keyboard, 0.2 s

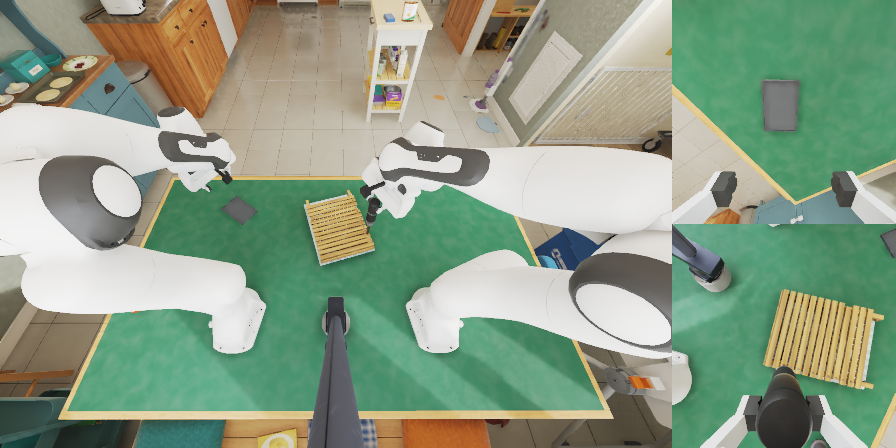R 131 620 436, -40 89 -23, -50 0 87, 36. L -451 657 572, 0 100 0, -57 0 -82, 80. Head 0 60. Camera 1656, 0 87 50, 100 0 0

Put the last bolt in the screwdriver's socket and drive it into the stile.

R> r3 x10
